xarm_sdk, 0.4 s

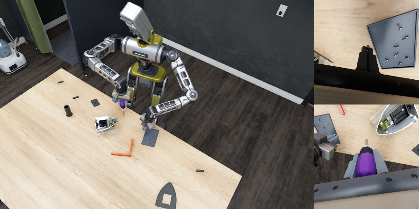R 452 19 1006, -1 1 -100, 18 -98 -1, 32. L 451 172 805, 7 -24 -97, 46 87 -18, 2. Base. Camera 1345 524 2222, -62 -19 -76, -35 94 5
right.set_servo_cartesian([451.6, 18.7, 1005.6, -179.5, 0.3, 10.4])
right.set_gripper_position(246)
left.set_servo_cartesian([450.5, 171.8, 804.5, -169.6, 9.9, 154.2])
left.set_gripper_position(14)
base.move(0.0, 0.0, 0.0)

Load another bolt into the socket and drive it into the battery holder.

right.set_servo_cartesian([451.2, 18.8, 1007.0, -179.5, 0.2, 10.4])
right.set_gripper_position(169)
left.set_servo_cartesian([449.8, 136.0, 810.0, -150.9, 6.5, 187.3])
left.set_gripper_position(22)
base.move(0.1, 0.0, 0.0)
